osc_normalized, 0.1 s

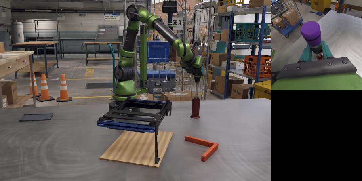R 346 146 235, -3 83 -55, 100 4 2, 35. Camera 859 -1052 431, -58 78 -22, 80 60 0

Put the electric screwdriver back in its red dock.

[-0.001, -0.002, -0.074, 0.000, 0.000, 0.000, 0.44]
